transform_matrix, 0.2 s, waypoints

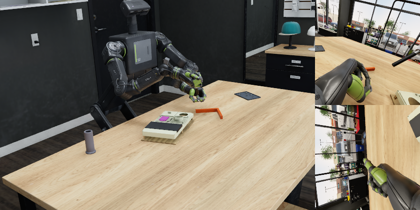R 739 -236 279, 79 55 26, 57 -51 -64, 0, tips 65 95 80, 22 33 70, 5 28 64, -11 27 63, -28 40 72. L 603 -98 67, 58 -61 -55, -78 -60 -16, 0, tips 18 -39 106, 20 -51 108, 7 -44 67, -10 -41 60, -21 -40 54. Base. Camera 1712 -1724 731, -62 71 -32, 76 64 -6
right matrix: 0.223 0.570 0.791 0.739 -0.656 -0.512 0.554 -0.236 0.721 -0.643 0.260 0.279; gripper: 0.000; thumb: 0.065 0.095 0.080; index: 0.022 0.033 0.070; middle: 0.005 0.028 0.064; ring: -0.011 0.027 0.063; little: -0.028 0.040 0.072
left matrix: 0.228 -0.785 0.577 0.603 -0.525 -0.598 -0.605 -0.098 0.820 -0.165 -0.549 0.067; gripper: 0.000; thumb: 0.018 -0.039 0.106; index: 0.020 -0.051 0.108; middle: 0.007 -0.044 0.067; ring: -0.010 -0.041 0.060; little: -0.021 -0.040 0.054
base: 0.000 0.000 0.000

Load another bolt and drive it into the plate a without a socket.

right matrix: 0.229 0.576 0.785 0.723 -0.648 -0.511 0.564 -0.203 0.726 -0.638 0.256 0.240; thumb: 0.064 0.096 0.080; index: 0.022 0.036 0.065; middle: 0.005 0.033 0.058; ring: -0.011 0.030 0.059; little: -0.028 0.041 0.071
left matrix: 0.188 -0.676 0.712 0.605 -0.527 -0.682 -0.508 -0.099 0.829 -0.279 -0.485 0.067; gripper: 0.001; thumb: 0.017 -0.041 0.105; index: 0.020 -0.049 0.106; ring: -0.010 -0.041 0.061
base: 0.001 0.000 0.000
